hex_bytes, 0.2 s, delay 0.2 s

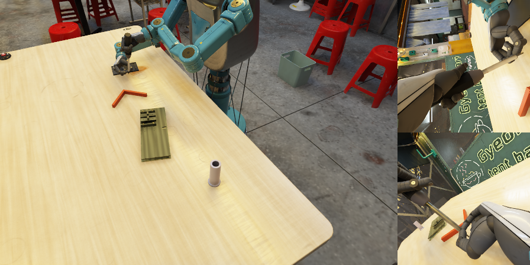R -372 772 1227, 75 20 -63, -64 4 -76, 0, tips 17 39 106, 19 51 108, 6 45 65. L -360 630 1152, -39 53 -75, 92 22 -32, 0, tips 67 -95 78, 21 -31 72, 5 -29 62. Base. Camera 833, 0 71 71, 100 -1 0

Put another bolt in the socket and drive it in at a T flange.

8047FC802800800800FFF8008008008008008008007FF7F17FF7B47F79677E88A9FFF800800800800800800800800800800800800
